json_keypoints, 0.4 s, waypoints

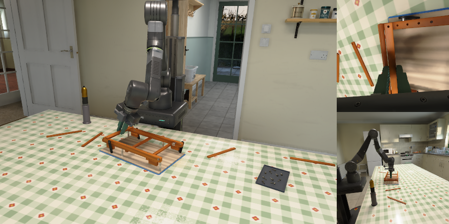R 496 -14 77, -10 -43 -90, 21 87 -44, 13. Base. Camera 1382 530 504, -89 -32 -31, -35 94 3
{"arm": {"points": [508.3, 36.9, 184.5, 492.6, -28.7, 83.9, 499.3, -0.3, 69.6]}, "base": [0.0, 0.0, 0.000]}

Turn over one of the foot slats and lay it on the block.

{"arm": {"points": [508.0, 36.0, 184.7, 490.8, -36.2, 87.4, 500.6, 5.4, 66.5]}}
